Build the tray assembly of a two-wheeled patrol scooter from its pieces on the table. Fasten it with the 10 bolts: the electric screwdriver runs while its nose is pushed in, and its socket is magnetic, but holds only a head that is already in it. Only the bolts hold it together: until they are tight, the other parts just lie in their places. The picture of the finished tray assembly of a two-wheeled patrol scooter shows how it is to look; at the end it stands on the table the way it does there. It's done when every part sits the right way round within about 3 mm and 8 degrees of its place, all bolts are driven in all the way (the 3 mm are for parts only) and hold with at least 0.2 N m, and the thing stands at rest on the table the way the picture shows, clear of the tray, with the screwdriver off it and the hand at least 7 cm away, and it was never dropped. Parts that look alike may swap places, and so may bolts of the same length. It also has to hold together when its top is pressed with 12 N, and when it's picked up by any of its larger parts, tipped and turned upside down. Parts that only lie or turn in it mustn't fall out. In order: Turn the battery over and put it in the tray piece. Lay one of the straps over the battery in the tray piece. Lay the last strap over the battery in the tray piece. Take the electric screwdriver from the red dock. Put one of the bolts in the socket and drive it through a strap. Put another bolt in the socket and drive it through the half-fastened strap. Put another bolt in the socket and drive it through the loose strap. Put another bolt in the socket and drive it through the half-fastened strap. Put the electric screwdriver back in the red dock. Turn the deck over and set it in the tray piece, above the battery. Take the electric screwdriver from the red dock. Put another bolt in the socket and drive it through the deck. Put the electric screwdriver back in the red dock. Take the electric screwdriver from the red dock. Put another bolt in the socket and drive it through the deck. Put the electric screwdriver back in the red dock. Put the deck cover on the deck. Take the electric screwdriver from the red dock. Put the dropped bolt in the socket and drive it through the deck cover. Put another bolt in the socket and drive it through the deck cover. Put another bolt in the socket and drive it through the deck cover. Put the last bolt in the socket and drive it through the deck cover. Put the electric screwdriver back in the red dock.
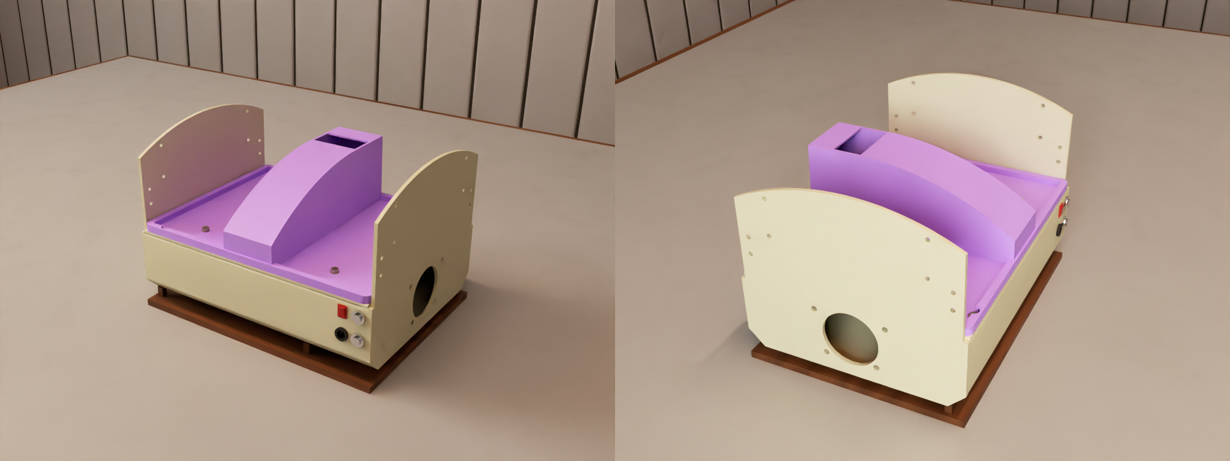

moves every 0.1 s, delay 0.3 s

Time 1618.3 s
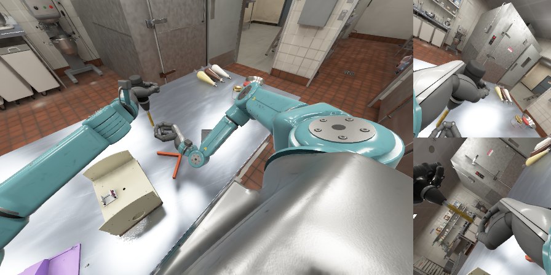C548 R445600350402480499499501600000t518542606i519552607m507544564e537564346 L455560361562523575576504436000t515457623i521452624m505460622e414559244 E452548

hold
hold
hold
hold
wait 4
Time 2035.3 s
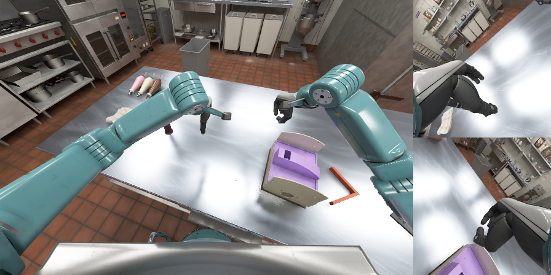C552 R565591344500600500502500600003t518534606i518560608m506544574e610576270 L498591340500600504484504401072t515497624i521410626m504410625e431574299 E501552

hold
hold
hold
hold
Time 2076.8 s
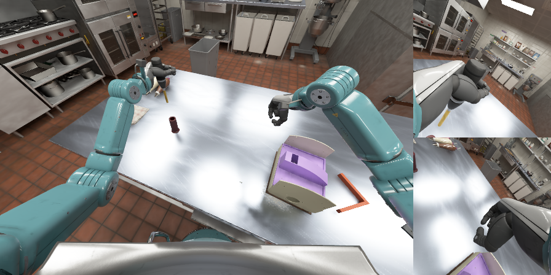C552 R560593342494600494496506600003t518534606i518560608m506544574e608576272 L465568390582525552553504415000t515457622i521452625m505458622e424593282 E501552

R476506484489495511500e501497502
R475506481488495512500e500497502
R474505479487494513500e500497502 L500499500
R473502477485495514500e501496502
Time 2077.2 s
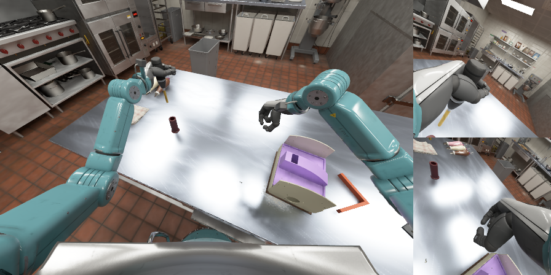C552 R550596336482597481487516598003t518534606i518560608m506544574e608575273 L465568390582525552553504415000t515457622i521452625m505458622e424593282 E501552

R473499476483496515500e500496503
R473497475482497515500e500496502
R474494473480497516500e501496502
R475490474478498517500e501496502
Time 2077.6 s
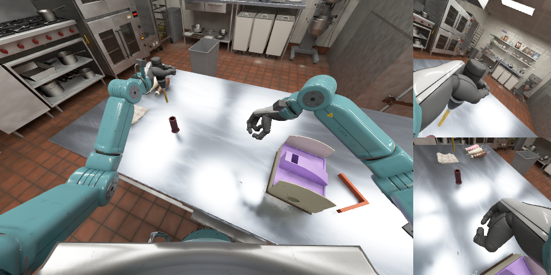C552 R538598327467586461475532592003t518534606i518560608m506544574e609574274 L465568390582525552553504415000t515457622i521452625m505458622e424593282 E501552

R476487475477500517500e501496503
R477482477475501517500e501496503
R479478480474502517500e501496503
R482475484472504516500e500495502
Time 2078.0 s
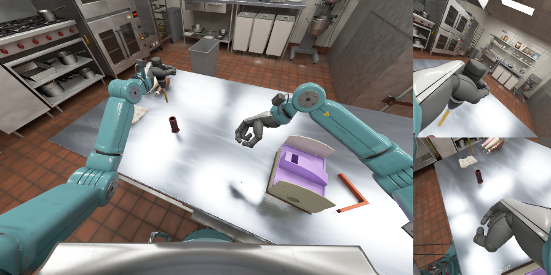C552 R526594315452561438462550578003t518534606i518560608m506544574e609572275 L465568390582525552553504415000t515457622i521452625m505458622e424593282 E501552

R484473490470505516500e501495502
R486471496468506516500e501495502
R489470503467508515500e501496502
R492470510466510514500e502495501
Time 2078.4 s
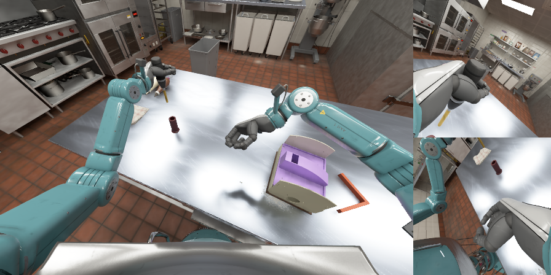C552 R517584305439520423450565557003t518534606i518560608m506544574e609570276 L465568390582525552553504415000t515457622i521452625m505458622e424593282 E501552

R495472517465511514500e502495501
R499475525463511513500e501495502
R502479533462512512500e501495502
R506484540462514512500e502494501
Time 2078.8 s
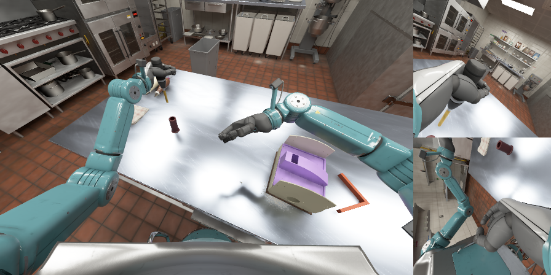C552 R511569306432470434439574529003t518534606i518560608m506544574e610568277 L465568390582525552553504415000t515457622i521452625m505458622e424593282 E501552

R510490545461515511500e502494501
R514498549460515510500e502495501
R518507552460515510500e502495501 Li496530481
R523514553460516510500e502494501
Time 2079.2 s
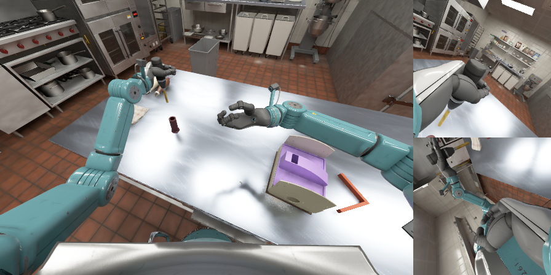C552 R512558322433431475428569501003t518534606i518560608m506544574e610565278 L465568390582525552553504415000t515457622i521452625m505458622e424593282 E501552

R526518553459517510500e504493500
R527517549458518510500e506491498
R525513542456517510500e508489496
R515512530458515506500
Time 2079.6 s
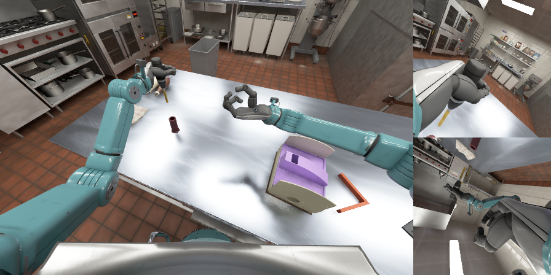C552 R520560346445424534417552482003t518534606i518560608m506544574e611563279 L465568390582525552553504415000t515457622i521452625m505458622e424593282 E501552

R500513514469511497500
R490510503482507488500e501502498
R490507499490505484500
R496504498492506483500
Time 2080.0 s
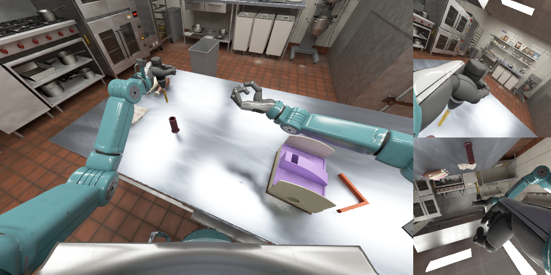C552 R531568366468456584406528479003t518534606i518560608m506544574e613559278 L465568390582525552553504415000t515457622i521452625m505458622e424593282 E501552

R502502498493508483500e499507498
R507501499493509484500e499505499
R511503501491510486500
R511515502483511489500e492505506
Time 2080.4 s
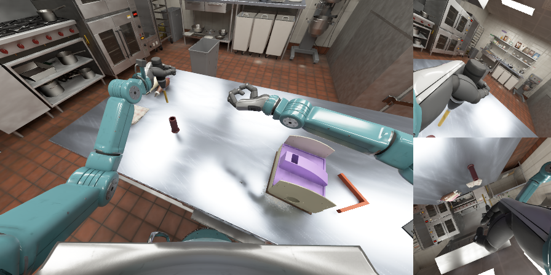C552 R528573367471481594411542481003t518534606i518560608m506544574e613561277 L465568390582525552553504415000t515457622i521452625m505458622e424593282 E501552

R506529503472513494500
R499540498462513498500 Li496531480
R494540490459512498500
R491534480460510497500
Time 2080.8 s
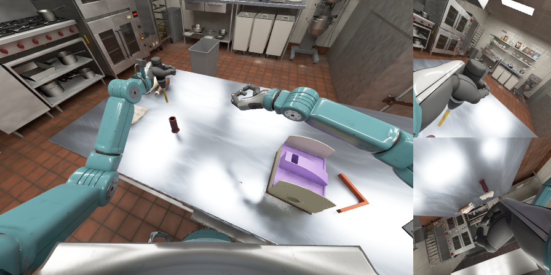C552 R532576368483501599419557485003t518534606i518560608m506544574e612563278 L465568390582525552553504415000t515457622i521452625m505458622e424593282 E501552

R491527473462508496500
R491518469464507494500
R492511466466505492500
R493505463468503492500
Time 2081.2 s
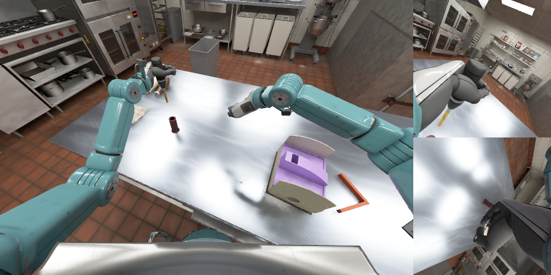C552 R531595363500555583417547469003t518534606i518560608m506544574e603562287 L465568390582525552553504415000t515457622i521453625m505458622e424593282 E501552

R496500459469501491500e482489513
R500498456470499491500
R504497456472497491500e490493507
R507496458475495492500
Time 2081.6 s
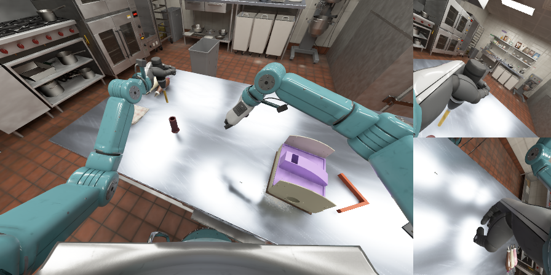C552 R528601350511585551418537457003t518534606i518560608m506544574e593558294 L465568390582525552553504415000t515457622i521453625m505458622e424593282 E501552

R508493461477494493500e495496503
R509491466479494494500
R509490471481495494500
R508491475483495495500e496498502
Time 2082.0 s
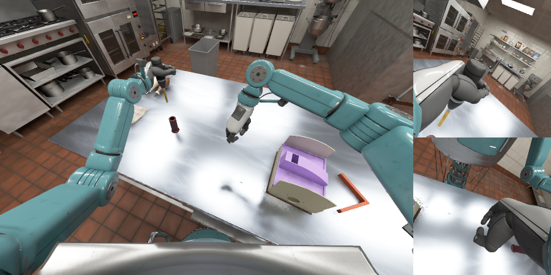C552 R529601329522597512423525441003t518534606i518560608m506544574e589555297 L465568390582525552553504415000t515457622i521453625m505458622e424593282 E501552

R508490479485495496500
R507490483488495496500
R506491487490496496500
R505493490492497497500
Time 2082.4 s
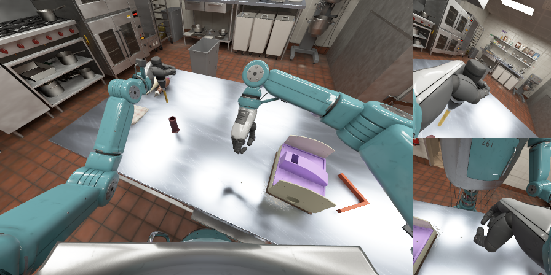C552 R533596313532593484431511428003t518534606i518560608m506544574e587554298 L465568390582525552553504415000t515457622i521453625m505458622e424593282 E501552

R504494493494498498500e500497501
R503496495496498499500
R502498497
R500499499499500500500
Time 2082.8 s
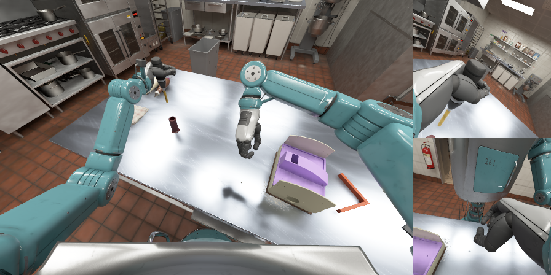C552 R536592307538588472436503423003t518534606i518560608m506544574e586554299 L465568390582525552553504415000t515457622i521453625m505458622e424593282 E501552

R500500500
hold
hold
hold
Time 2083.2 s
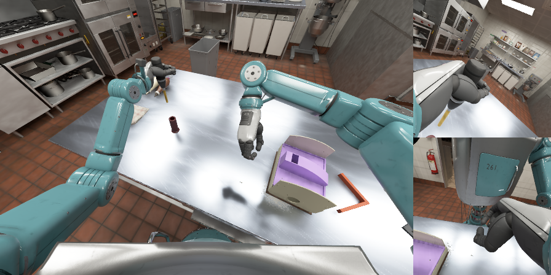C552 R537591305539587469438500422003t518534606i518560608m506544574e586553299 L465568390582525552553504415000t515457622i521453625m505458622e424593282 E501552

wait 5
R499506500e499499500
R498517502e497499501
R497529503e494499502
R497541504e491504502
R496548504
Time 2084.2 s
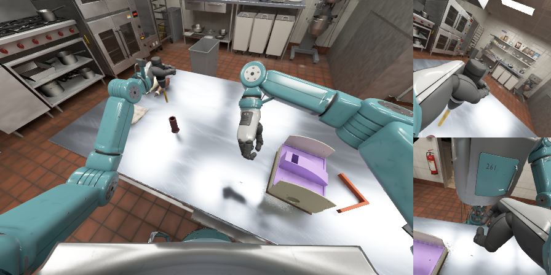C552 R537592305539587469437500422003t518534606i518560608m506544574e586553299 L465568390582525552553504415000t515457622i521453625m505458622e424593282 E501552

R496551502
R495551501
R494550501e481522499
R494549502
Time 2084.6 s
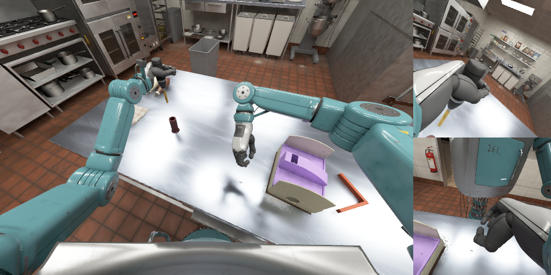C552 R535609307539586468437500422003t518534606i518560608m506544574e582557300 L465569390582525552553504415000t515457622i521453625m505458622e424593282 E501552

R495548503
R497541503
R498530503
R498518503
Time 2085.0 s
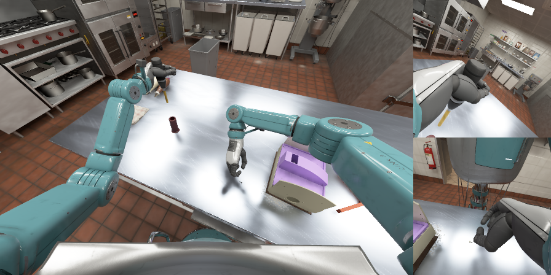C552 R533630308539586468437500422003t518534606i518560608m506544574e574566298 L465568390582525552553504415000t515457622i521453625m505458622e424593282 E501552

hold
hold
hold
hold
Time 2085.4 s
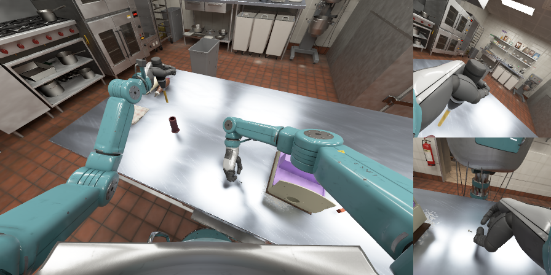C552 R532643309539586468437500422003t518534606i518560608m506544574e565573297 L465568390582525552553504415000t515457622i521453625m505458622e424593282 E501552

hold
R500500500
hold
hold
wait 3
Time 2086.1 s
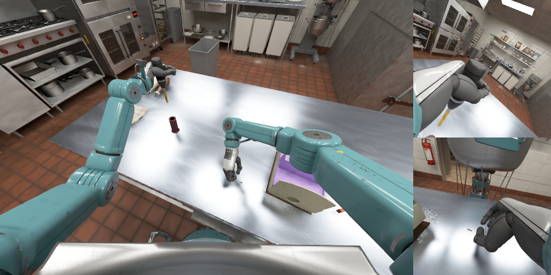C552 R532644309539587469437500422003t518534606i518560608m506544574e565573297 L465568390582525552553504415000t515457622i521453625m505458622e424593282 E501552

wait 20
R502501498500497499500
R504502496500494499500
R505503495500493500500
R506504495500492500500
R507504495500491500500
R506504495500491500500
R505504495500492500500
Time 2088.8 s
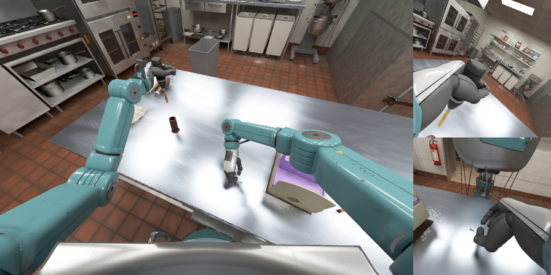C552 R533645308542586472443501418003t518534606i518560608m506544574e565574297 L465568390582525552553504415000t515457622i521453625m505458622e424593282 E501552

R505505495500493500500e499499501
R504508496500495500500
R502512498
R500510499
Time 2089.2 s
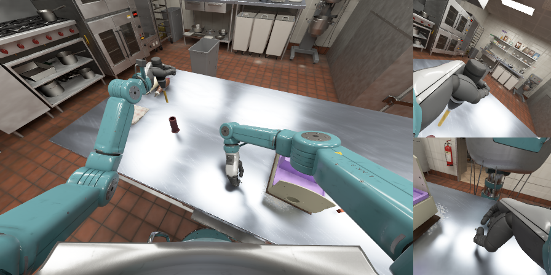C552 R536647306545587477454501411003t518534606i518560608m506544574e565574296 L465568390582525552553504415000t515457622i521453625m505458622e424593282 E501552

R500504500
Li496531479
hold
hold
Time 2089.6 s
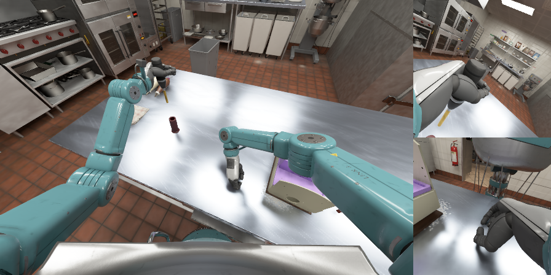C552 R537651305546586479458500409003t518534606i518560608m506544574e564575296 L465568390582525552553504415000t515457622i521453625m505458622e424593282 E501552

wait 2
R500501500
R500502500
R500503500
R500504500
R500504500
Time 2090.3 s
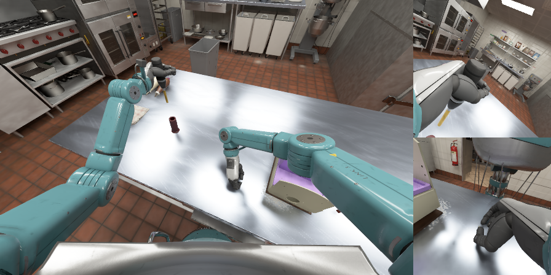C552 R537651305546587479458501409003t518534606i518560608m506544574e564576296 L465568390582525552553504415000t515457622i521453624m505458622e424593282 E501552

R500504500
R499504500
R500500500
hold
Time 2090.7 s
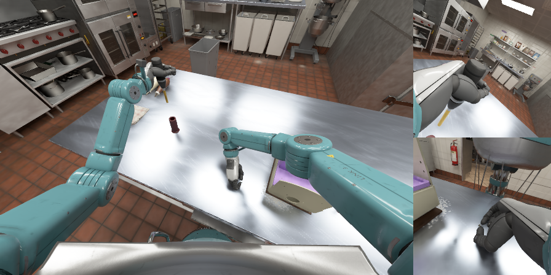C552 R537653305546586479458501409002t518534606i518560608m506544574e562576295 L465568390582525552553504415000t515457622i521453624m505458622e424593282 E501552

hold
hold
hold
hold
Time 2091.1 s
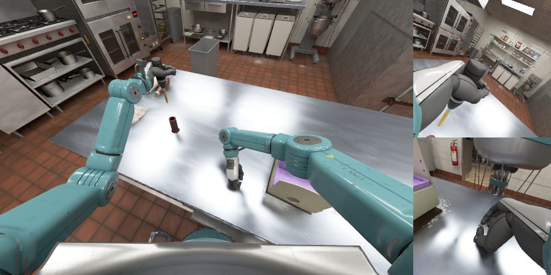C552 R537653306546587479458501409002t518534606i518559608m506544574e562576295 L465568390582525552553504415000t515457622i521453624m505458622e424593282 E501552

Ri500501501 Lt509469482
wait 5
R499501500
hold
Ri499501500
hold
hold
Re501508495
hold
hold
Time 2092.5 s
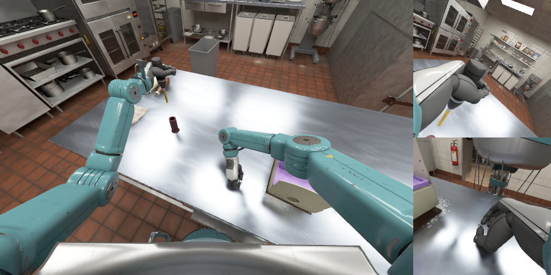C552 R537653306546587479458500409002t518534606i518560608m506544574e562577295 L465568390582525552553504415000t515457622i521453624m505458622e424593282 E501552

Rt500501500i500499500
R501501499t500503499i500497499m500500498
R501502500m500500497
Rt500503499m500500497
Rm500500497
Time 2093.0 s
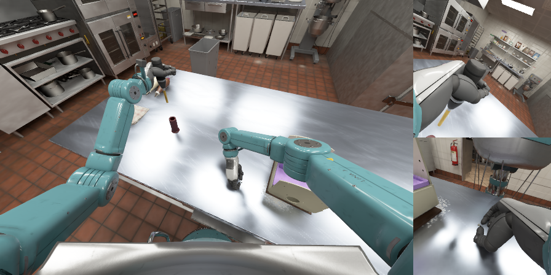C552 R537653306546587479458500409003t518534606i518560608m506544574e562578294 L465568390582525552553504415000t515457622i521453624m505458622e424593282 E501552

Ri500499500m500500497
Rm500500497
R501502500t500501500i500498500m500500497
Rm500500497
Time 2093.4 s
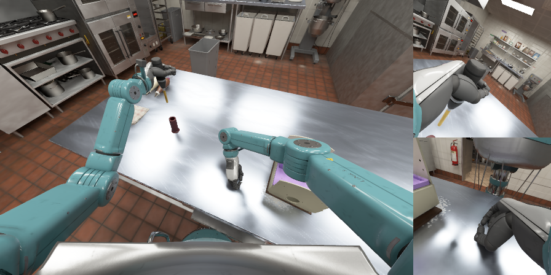C552 R537653306546586479458500409000t518538605i519557606m506544571e562579294 L465568390582525552553504415000t515457622i521453624m505458622e424593282 E501552

Rt500501500m500500497
R500502500i500499500m500501498
hold
Rt499501500
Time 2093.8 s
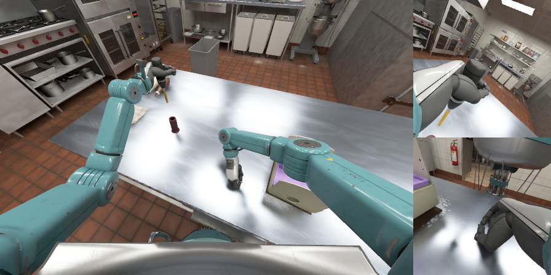C552 R537653306546587479458500409000t518538605i519556606m506544567e562579294 L465568390582525552553504415000t515457622i521453624m505458622e424593282 E501552

hold
hold
hold
Ri500499500
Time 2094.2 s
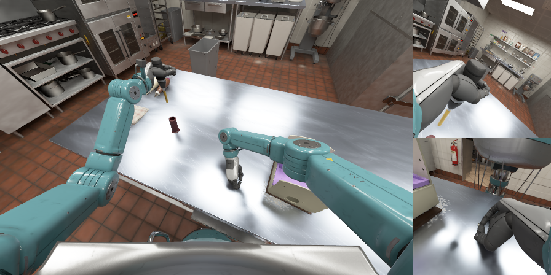C552 R537653306546586479458500409000t519539605i519555606m506545565e562579294 L465568390582525552553504415000t515457622i521453624m505458622e424593282 E501552

hold
Rt499501500
hold
hold
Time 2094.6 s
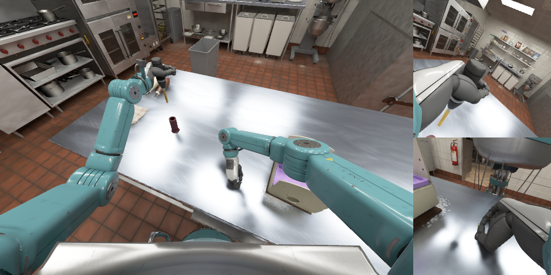C552 R537653306546587479458501409000t519539605i519554606m506545565e562579294 L465568390582525552553504415000t515457622i521453624m505458622e424593282 E501552

hold
R500501500
R500500499
R500499499
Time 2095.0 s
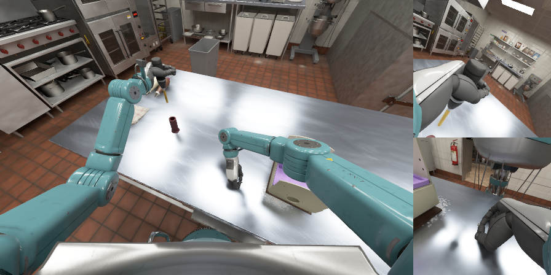C552 R537653306546587479458501409000t519540604i519554606m506545565e562579294 L465568390582525552553504415000t515457622i521453624m505458622e424593282 E501552

R500498500t500501500
R500498500i500499500
R500497500
R501495500499500500500t500501500
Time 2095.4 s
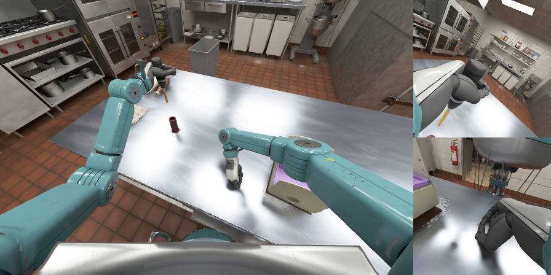C552 R537653305546587479458501409000t518540604i519554606m506545565e562579294 L465568390582525552553504415000t515457622i521453624m505458622e424593282 E501552

R501494500
R500493500
R500493500t500502500i500498500
Li496531479
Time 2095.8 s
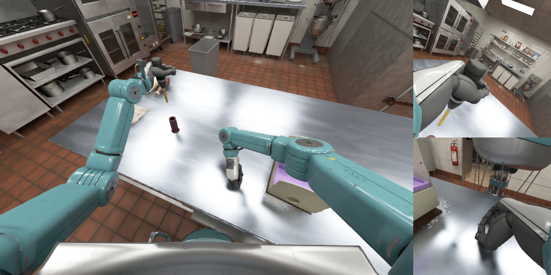C552 R537652305546587479458500409000t518540605i519554606m506545565e563578294 L465568390582525552553504415000t515457622i521453624m505458622e424593282 E501552

hold
Ri500498499
Rt500503499
hold
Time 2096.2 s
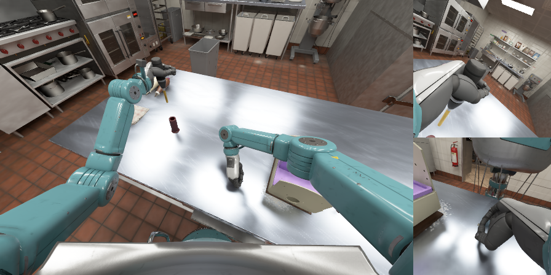C552 R537649306546586479458500409000t518540605i519554607m506545565e564577295 L465568390582525552553504415000t515457622i521453624m505458622e424593282 E501552

Ri500497499
hold
hold
hold
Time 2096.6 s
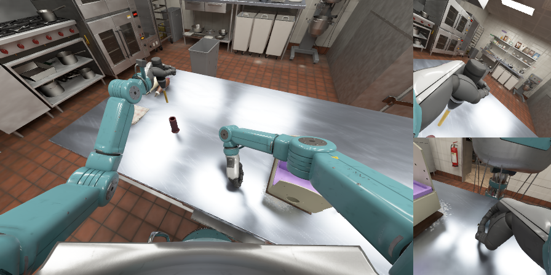C552 R537649306546586479458500409000t518541606i519554607m506545565e564577295 L465568390582525552553504415000t515457622i521453624m505458622e424593282 E501552

hold
Ri501497498
hold
hold
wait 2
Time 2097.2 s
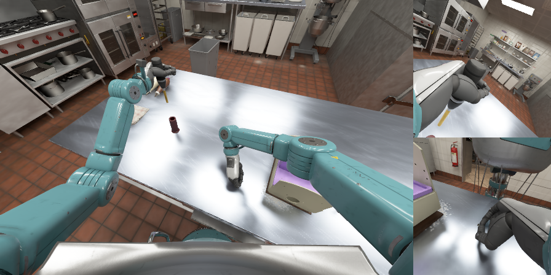C552 R537649306546586479458500409000t518541606i519554608m506545565e564577294 L465568390582525552553504415000t515457622i521453624m505458622e424593282 E501552

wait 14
Rt501503498
hold
hold
hold
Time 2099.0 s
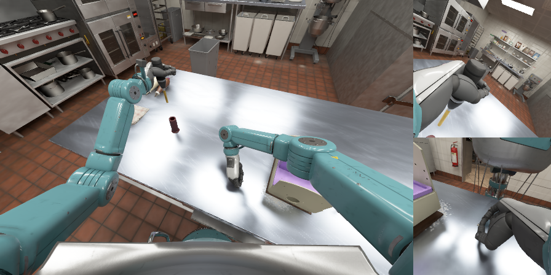C552 R537649306546586479458500409000t518541606i519554608m506545565e564577294 L465568390582525552553504415000t515457622i521453624m505458622e424593282 E501552

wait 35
Li496532479
hold
Lt510469483
hold
hold
hold
hold
hold
hold
hold
R500495500
R499485499
R499474499
